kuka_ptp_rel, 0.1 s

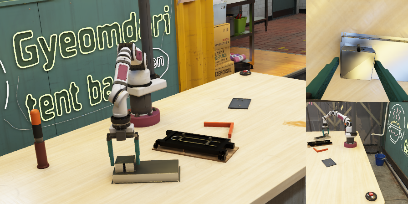R joints 47 64 52 -21 75 -22, 372 -402 55, 0 0 -100, 72 69 0, 80. Camera 1545 -1274 748, -72 63 -31, 67 74 -7

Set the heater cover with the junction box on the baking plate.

PTP_REL {A1 -0.03, A2 -0.03, A3 0.20, A4 0.07, A5 -0.21, A6 0.10}
